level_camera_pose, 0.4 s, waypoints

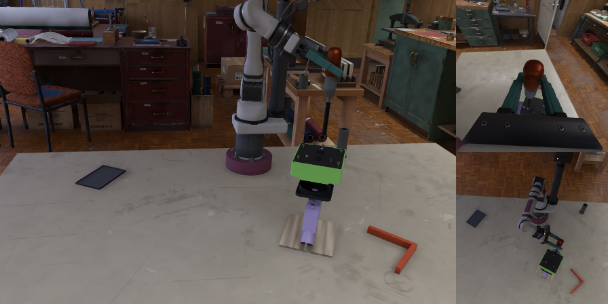R 265 218 1002, 88 47 -10, -10 -1 -99, 34. Camera 674, 1 40 92, 100 -3 0
R566555500588547490490499401034

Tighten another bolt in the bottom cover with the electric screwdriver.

R567556501588547490490499401000
